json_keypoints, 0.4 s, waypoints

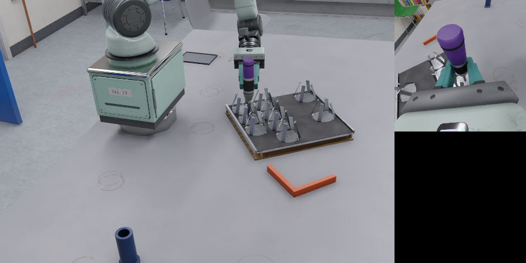R 340 50 151, 21 -85 -49, -97 -24 1, 33. Camera 714 -1230 812, -34 78 -52, 93 36 -7
{"arm": {"points": [315.1, 151.8, 209.6, 365.7, 56.4, 151.0, 314.8, 43.7, 151.3]}}

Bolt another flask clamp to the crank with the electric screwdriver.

{"arm": {"points": [314.9, 151.4, 211.7, 349.9, 52.4, 152.7, 330.5, 47.6, 152.7]}}
